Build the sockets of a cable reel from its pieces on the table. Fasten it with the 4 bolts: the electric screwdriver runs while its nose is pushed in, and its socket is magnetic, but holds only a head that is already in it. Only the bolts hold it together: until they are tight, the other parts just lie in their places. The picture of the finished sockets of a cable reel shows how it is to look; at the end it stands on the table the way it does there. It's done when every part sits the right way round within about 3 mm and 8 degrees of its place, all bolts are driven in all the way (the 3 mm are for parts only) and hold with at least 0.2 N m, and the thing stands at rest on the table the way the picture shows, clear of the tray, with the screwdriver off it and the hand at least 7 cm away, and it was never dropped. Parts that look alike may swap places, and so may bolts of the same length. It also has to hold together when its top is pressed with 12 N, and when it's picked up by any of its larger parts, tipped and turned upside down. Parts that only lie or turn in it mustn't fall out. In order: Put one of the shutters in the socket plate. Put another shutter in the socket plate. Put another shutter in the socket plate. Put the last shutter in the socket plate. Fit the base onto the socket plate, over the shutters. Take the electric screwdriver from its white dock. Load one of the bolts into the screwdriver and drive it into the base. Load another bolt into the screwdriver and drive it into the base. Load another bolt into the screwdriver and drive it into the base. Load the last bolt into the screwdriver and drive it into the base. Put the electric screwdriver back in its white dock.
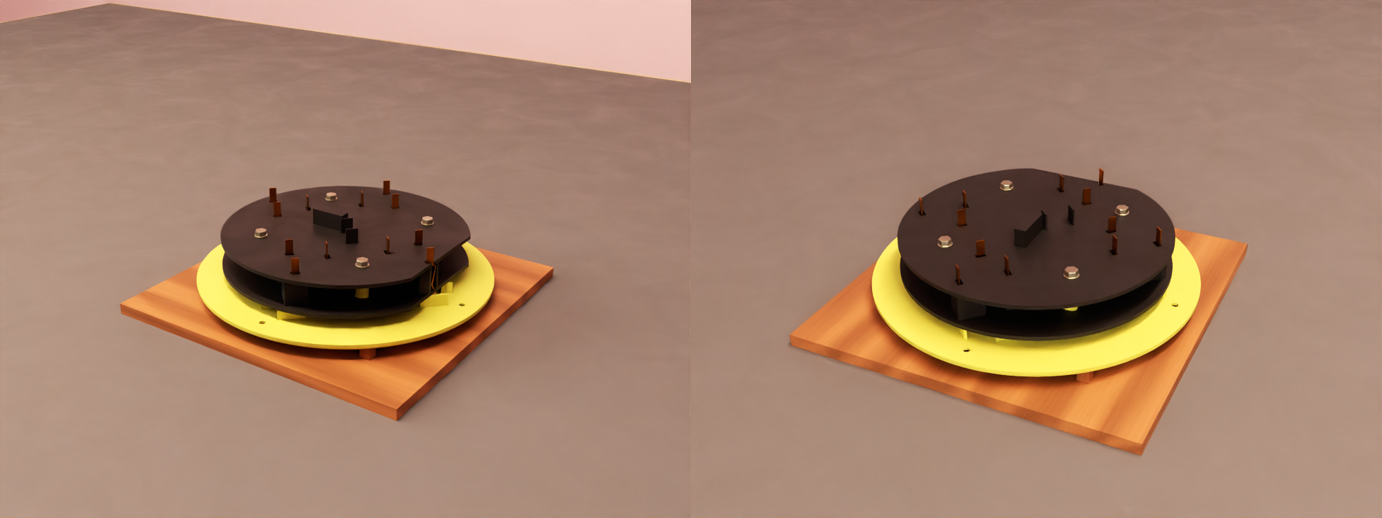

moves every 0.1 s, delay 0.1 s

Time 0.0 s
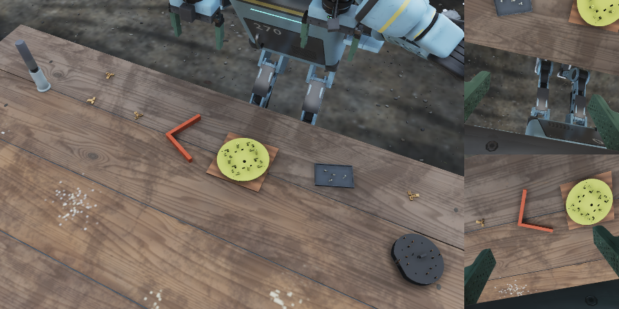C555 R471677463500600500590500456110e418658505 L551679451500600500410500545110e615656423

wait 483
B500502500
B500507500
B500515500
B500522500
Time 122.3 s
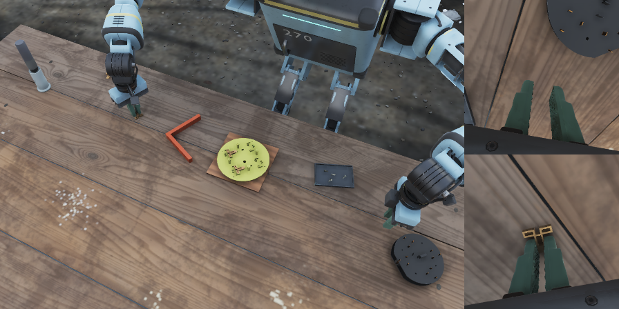C555 R409768481500600500423500437008e419687553 L590747367487599504475500403020e657691415

L525502481503482501500e505497502
L525502482503482501500
L525501482503482500500
L525502482503482500500
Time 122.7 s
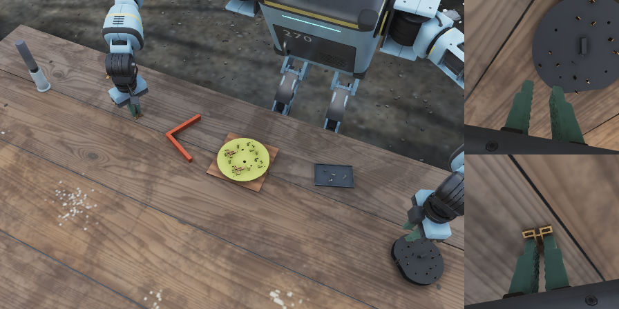C555 R409768481501600500423501437008e419687553 L602747359484599504503505400020e659691416

L523504483503483500500
L518507486502486500500
L512511490501489500500
L507513494501493500500
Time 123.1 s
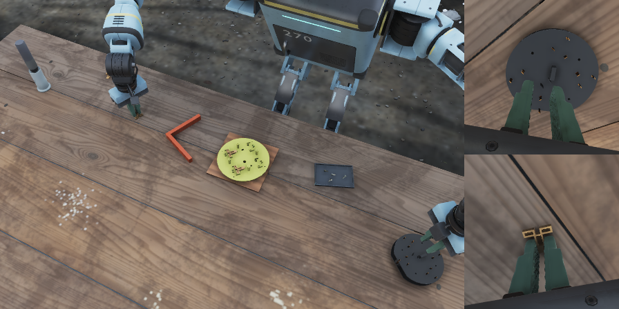C555 R409768481500600500423500437008e419687553 L612749351483598505527509404020e659691416

L502514498
L499511499500499499500
L499507500
L500503501500500500500
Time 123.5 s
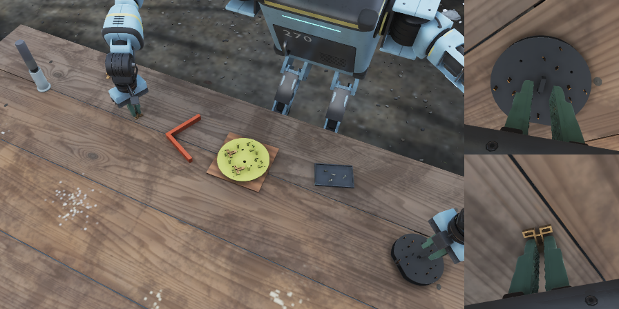C555 R409768481500600500423501437008e419687553 L613755350483598505534510406020e658694416

hold
L500500500
hold
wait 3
R500498500
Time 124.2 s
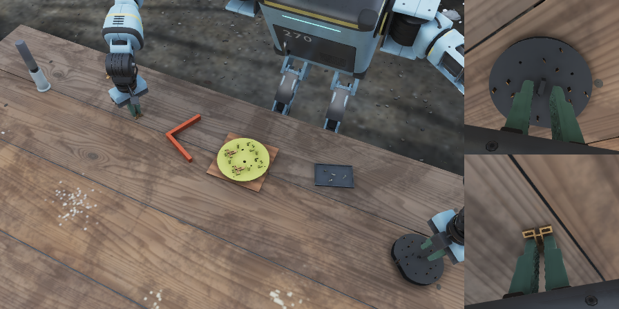C555 R409768481500600500423500437008e419687553 L613756350483598505534510406020e658694416

R500494500
R501489499
R504484498500499500500
R511481496500496500500
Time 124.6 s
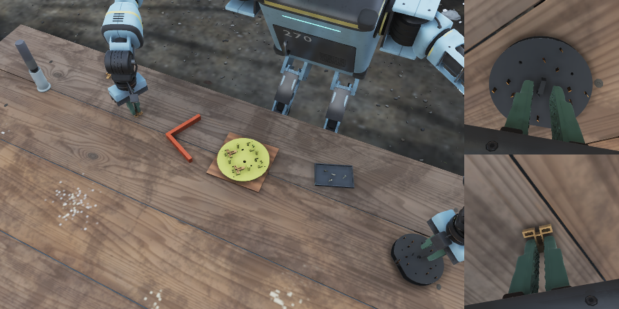C555 R410765481500600500423500436008e419687554 L613756350483598505534510406020e658694416

R518481492500493500500
R528484486499489500500
R537488482499485499500
R542491480499483499500e498494482
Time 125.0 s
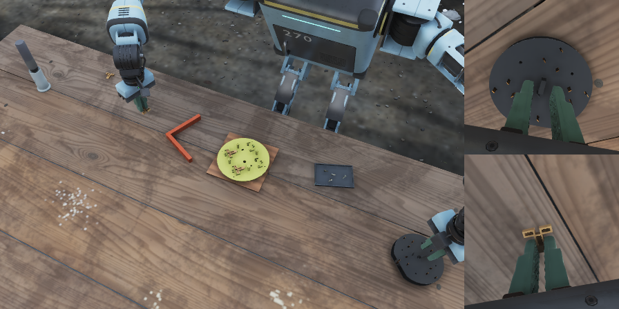C555 R419757476500600499432499427008e419685553 L613756350483598505534510406020e658694416

R544492479498482500500
R545492478498482500500
R546493478498482499500 L500501500
R546494478498482499500e501494468
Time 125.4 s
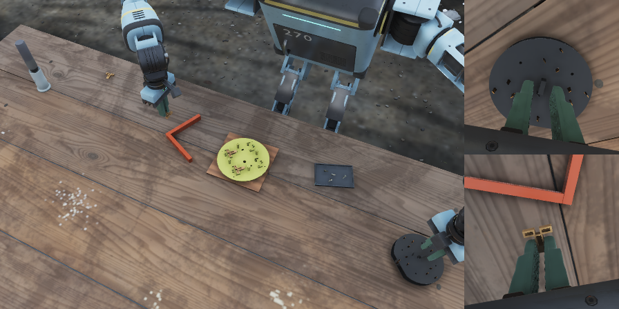C555 R439753467501600497454498411008e418683544 L613756350483598505534510406020e658693416

R546495478498482500500
R546496477498482500500
R546500478498482500500
R547501478497482500500e509498459
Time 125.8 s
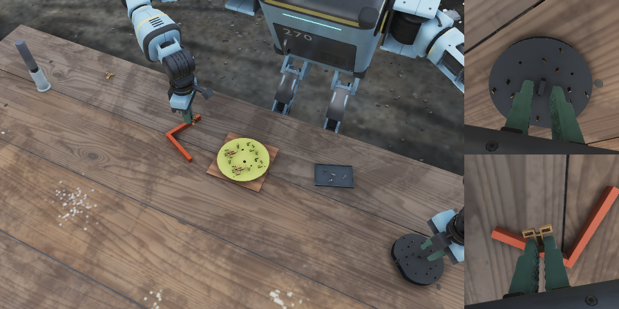C555 R460752458502600495480495402008e420682529 L613756350483598505534510406020e658693416

R547503478497482500500
R545503478498482501500
R545503478498482501500
R544505479497482501500e520500459
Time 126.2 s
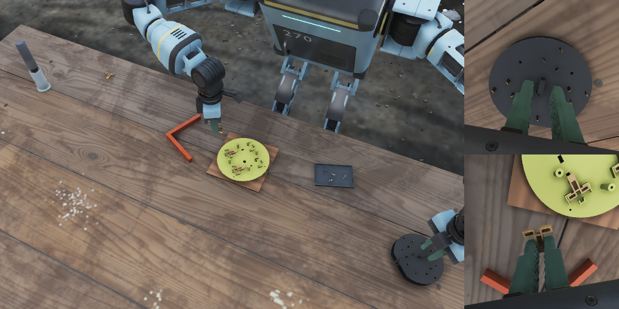C555 R480753449503600492508492401008e425682510 L613755350483598504534510406020e658694416

R542506480497483500500
R535509483498486500500
R526512487499490501500
R516513492499494501500
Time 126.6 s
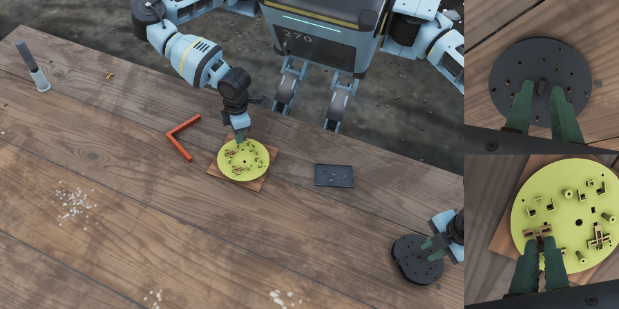C555 R497756441504599490531489406008e434683494 L613756350483598505534510406020e658694416

R508513496499497500500
R503510499
R501506500
R500503500
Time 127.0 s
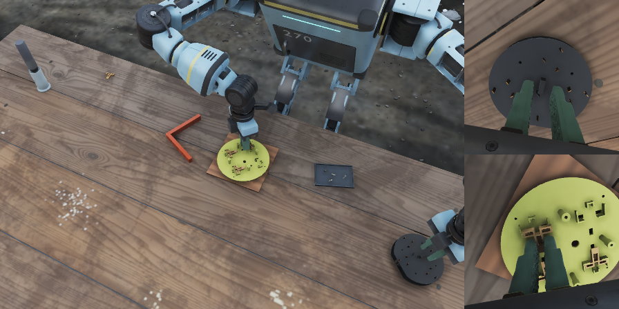C555 R500761439504599489535488407008e438686489 L613756350483598505534510406020e658694416

hold
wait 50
R500501500
R500502500
R500503500
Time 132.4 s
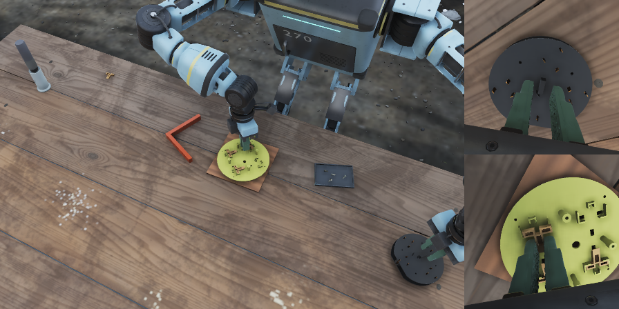C555 R500762439504599489535488407008e438687489 L613756350483598505534510406020e658694416

R500503500
R500502500
R499501501
hold
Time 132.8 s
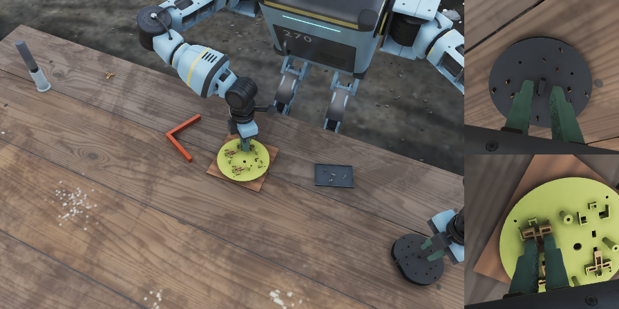C555 R500763439504599489535488407008e438688489 L613756350483598505534510406020e658694416

R499500501
R499501501502500501500
R499501501505500502500
R500501501507500502500
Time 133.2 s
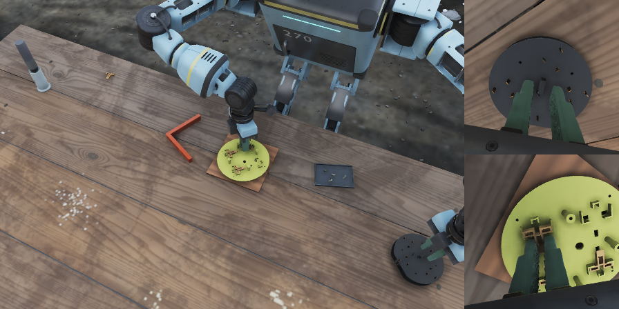C555 R500763440504599490535489407008e438688489 L613756350483598505534510406020e658694416

R500502501507500503500
R500502500506500502500
R500502500503500501500
R499501499
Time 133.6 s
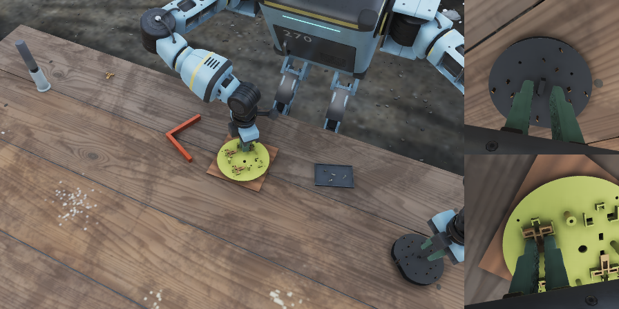C555 R500764440500600500535500406008e441687486 L613756350483598505534510406020e658694416

hold
hold
R500501500
R500501500500500500515
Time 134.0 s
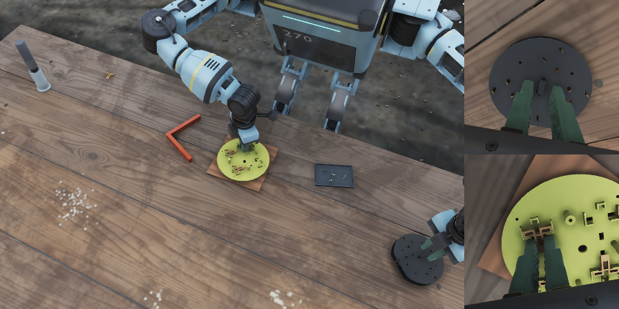C555 R500764440500600501535501406008e441688485 L613756350483598505534510406020e658694416

R500501500500500500509
R500500500
hold
hold
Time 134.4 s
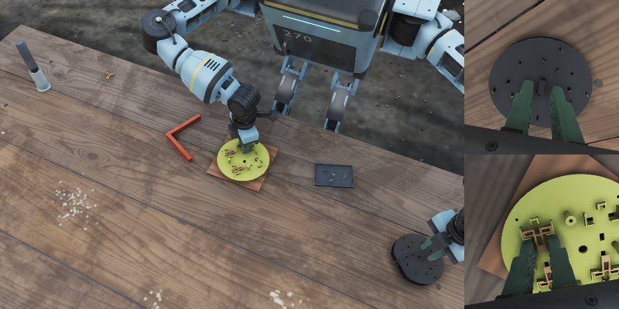C555 R500764440500600501535501406017e441688485 L613756350483598505534510406020e658694416

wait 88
R500498500
R500494500
R499488501e499490501
R498483502500501500505
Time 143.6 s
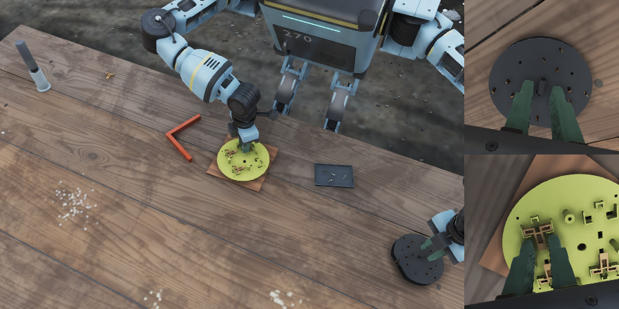C555 R500763440500600501535501406017e441687486 L613756350483598505534510406020e658694416

R492481506500504500500
R485482511500508500500
R477487516500512500500
R470493521500516500500
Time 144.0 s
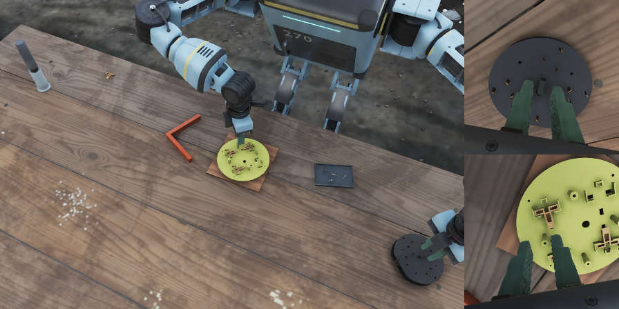C555 R495755443500600500527500404022e437682490 L613756350483598505534510406020e658694416

R466496524500518500500
R464496526501519500500e479495539
R464496526501519500500
R464496525500518500500
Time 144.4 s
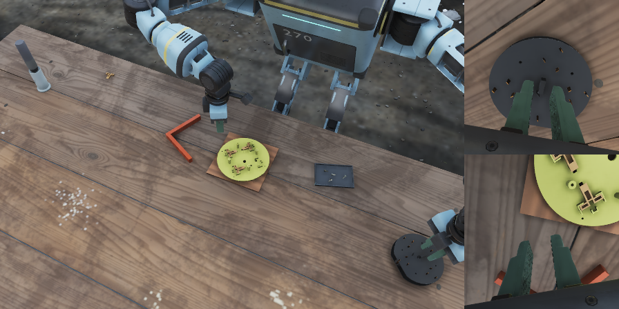C555 R480752454500600500500500400022e428680505 L613755350483598505534510406020e658693416

R463497525500518500500
R464495525500519501500
R465495526501519501500
R464496526501519500500
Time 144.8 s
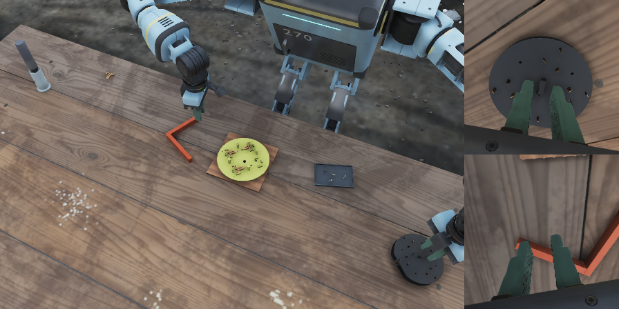C555 R463751465500600500471500404022e421680524 L613756350483598505534510406020e658693416

R464496525500519500500
R464496525500519500500
R464497526500518500500
R464498526500518501500
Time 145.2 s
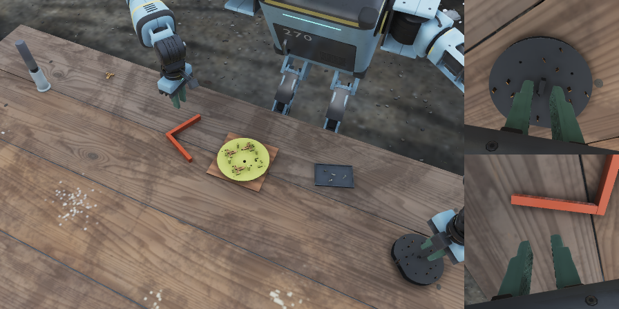C555 R447749475500600500445500416022e418682544 L613756350483598505534510406020e658693416

R464499526500519501500
R464501526501519500500
R465503526501519500500
R465504525500519500500
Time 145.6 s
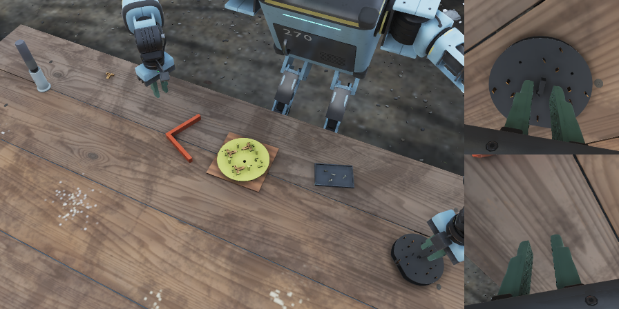C555 R431749487500600501424501436022e420684561 L613756350483598505534510406020e658693416

R464505525500519500500
R464505525500519501500
R464505525500518501500e508507520
R465505526500518500500
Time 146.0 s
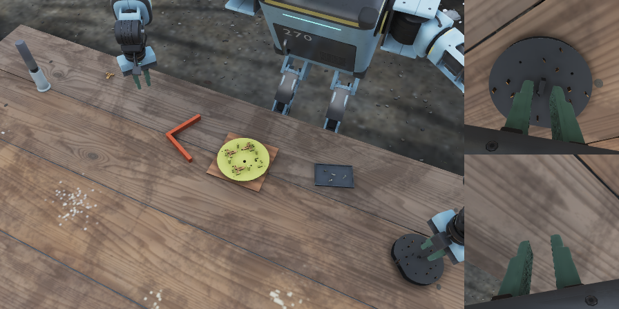C555 R415751497500600500408500460022e424685573 L613756350483598505534510406020e658693416

R465505526500519500500
R464505526500519501500
R464506526500519501500e505504509
R465505526500519500500 Le500497500
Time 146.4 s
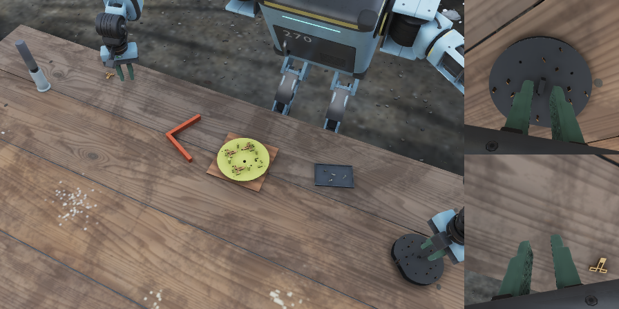C555 R399753509500600500401500488022e427687580 L613755350483598504534510406020e658694416

R465505525500518500500e502503504
R465506525500518501500 Le500497500
R470510523501516500500
R475511517500513500500
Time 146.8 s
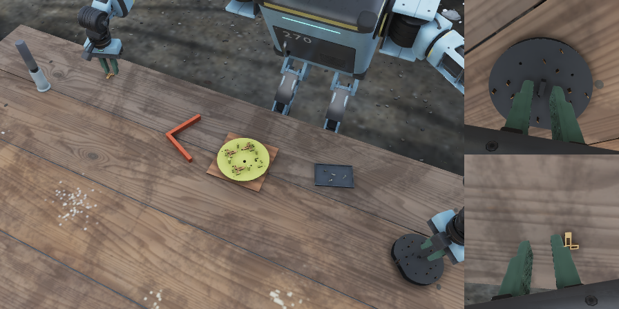C555 R384756520500600500401500516022e428688582 L613755350483598504534510406020e658694416

R484514511500509501500
R492515506
R497513502500501500500
R499509500500501500500
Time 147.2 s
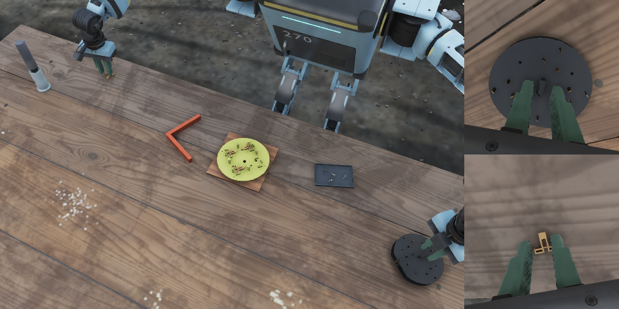C555 R378762524500600500404500526022e427688580 L613756350483598505534510406020e658693416

R500504500
hold
hold
R500500500
hold
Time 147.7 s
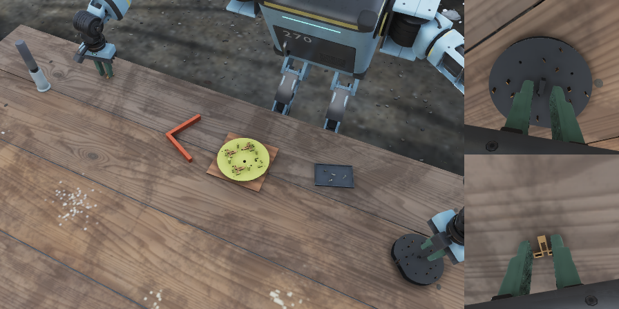C555 R378764524500600500404500527022e427688580 L613756350483598505534510406020e658693416

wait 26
R500501500
R500503500
R500505500
R500507500
R500509500
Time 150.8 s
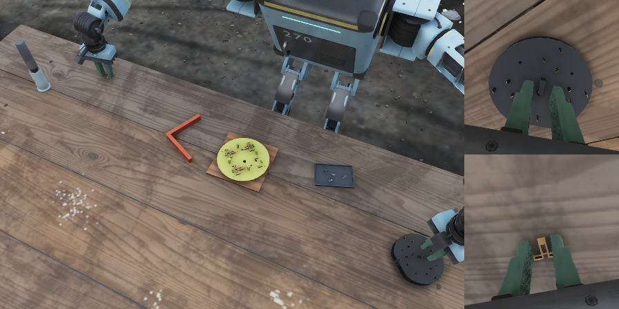C555 R377765524500600500404500527022e427688579 L613756350483598505534510406020e658693416

R500508500
R500505500
R500502500
hold
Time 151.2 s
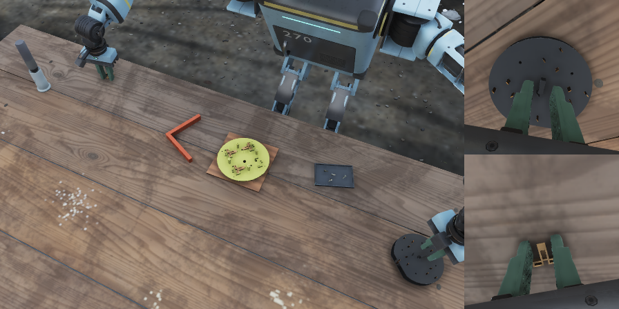C555 R377768524500600500404500527022e426688578 L613756350483598505534510406020e658693416

R500500500500500500478
hold
hold
hold
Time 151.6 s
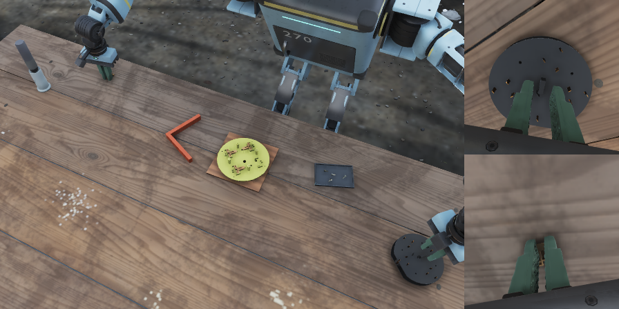C555 R377768524500600500404500527008e426688578 L613756350483598505534510406020e658693416

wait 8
R500498500
R500496500
R501492500
R502486499
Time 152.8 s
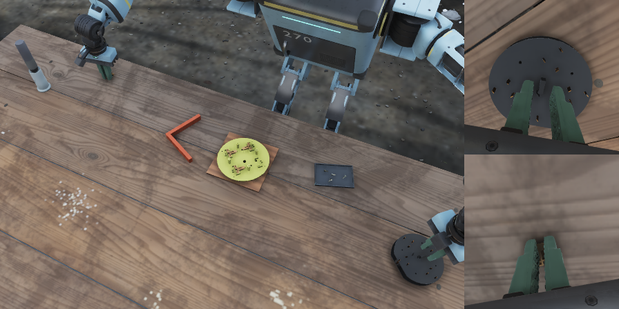C555 R377767524500600500404500527008e426688579 L613756350483598505534510406020e658693416

R506482496500501500500
R512481490500503500500
R521484483500504499500
R530488476499506499500
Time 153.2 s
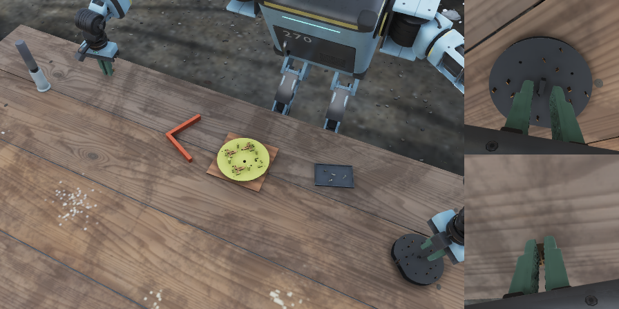C555 R382759521500600500405500530008e428687581 L613756350483598505534510406020e658693416

R536491471499508499500
R539493468499508499500
R540494467499508499500
R541494467499509499500
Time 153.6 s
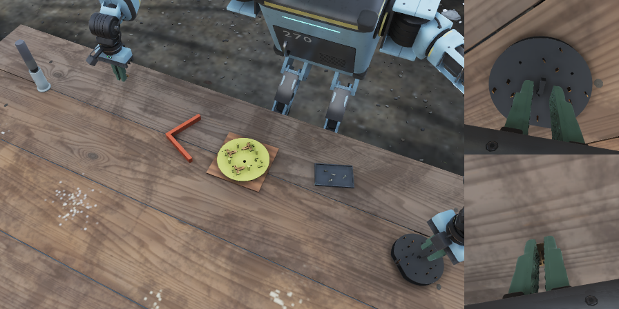C555 R398756508501600498409501541008e427687580 L613756350483598505534510406020e658693416

R541494467499509499500
R542494467499509499500
R542494467499509499500
R542494467499509499500
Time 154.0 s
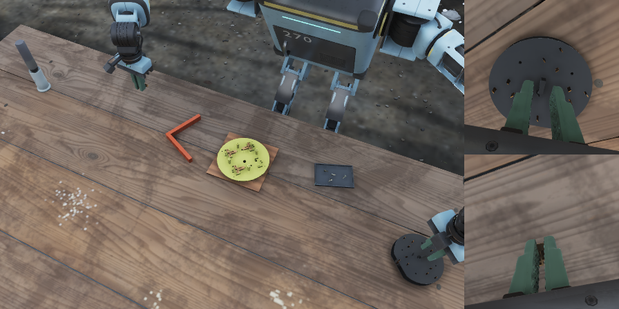C555 R416753494501600497415502553008e424687573 L613756350483598505534510406020e658693416

R541494467499509499500e490498470
R541494467499508499500
R541495466499508499500e492497463
R541499467499509498500 Le501503500
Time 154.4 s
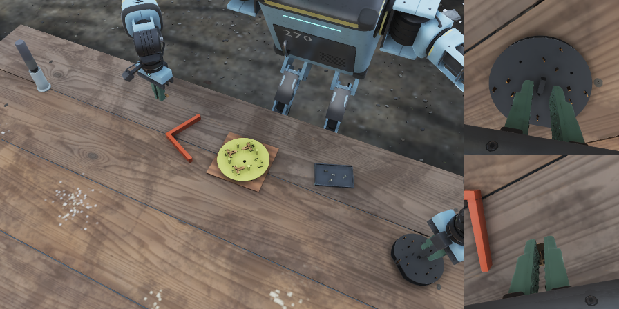C555 R435750480501600495423504563008e420687560 L613756350483598505534510406020e658693416

R541500466498509499500e495498457
R541502467499509499500
R540499466498509499500
R541505468499509498500
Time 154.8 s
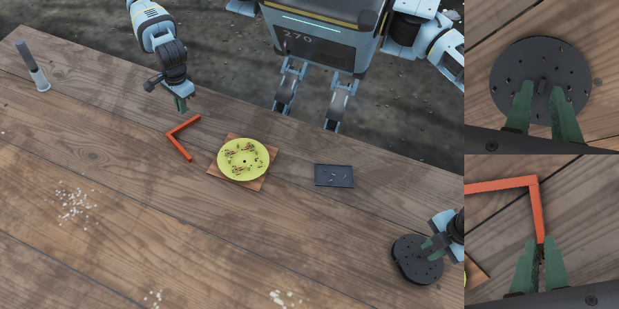C555 R453750465502600493432506573008e418686540 L613755350483598504534510406020e658693416

R541503467499509499500e507501450
R541503467499509499500
R541503467499508499500
R541504468499508498500e518503453
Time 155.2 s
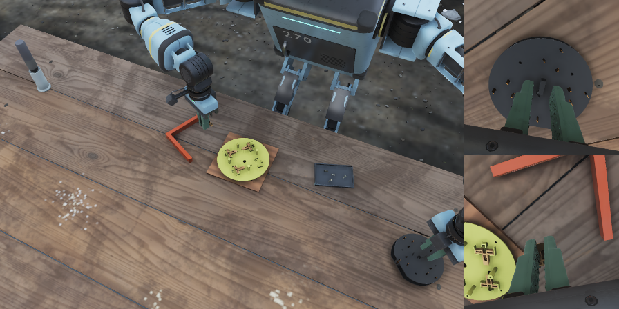C555 R471752451503600492443508582008e422687519 L613756350483598505534510406020e658693416

R541504467499509498500
R541504466499509499500
R541504467499508499500
R540503467498508499500e528503461
